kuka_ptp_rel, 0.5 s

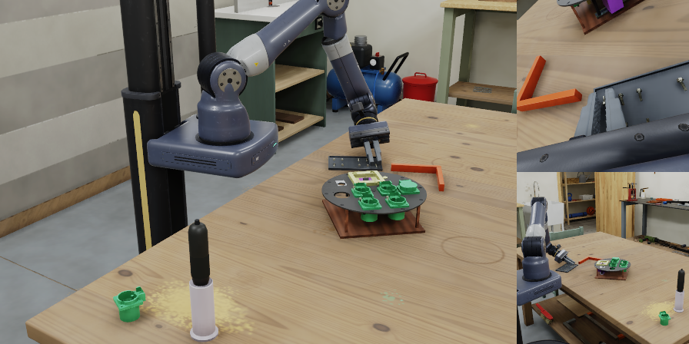R joints -46 65 89 -60 71 -17, 456 143 19, 39 -77 -50, -92 -38 -14, 10. Torso joints 467. Base. Camera 808 -1482 652, -37 85 -38, 92 39 -2

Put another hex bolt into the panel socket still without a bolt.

PTP_REL {A1 -0.11, A2 0.11, A3 -0.02, A4 0.07, A5 0.06, A6 0.01}
GRIP(4.1)
